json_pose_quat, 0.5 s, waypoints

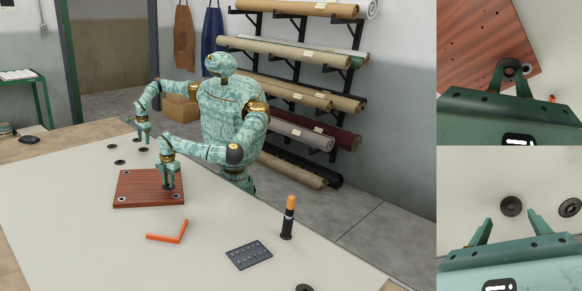R 394 -372 73, 0 0 -100, 0 -100 0, 76. L 549 129 75, -1 1 -100, -24 97 1, 27. Base. Camera 1249 1229 863, -61 -67 -42, -75 66 4
{"right": {"position": [0.394, -0.372, 0.073], "rotation": [0.002, -1.000, -0.002, -0.001], "gripper": 0.076}, "left": {"position": [0.549, 0.129, 0.075], "rotation": [0.005, 0.121, -0.993, -0.004], "gripper": 0.027}, "base": [0.000, 0.000, 0.000]}

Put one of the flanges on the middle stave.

{"right": {"rotation": [0.000, -1.000, -0.001, -0.001]}, "left": {"position": [0.553, 0.108, 0.070], "rotation": [0.002, 0.054, -0.999, -0.002], "gripper": 0.000}, "base": [0.000, -0.001, 0.000]}
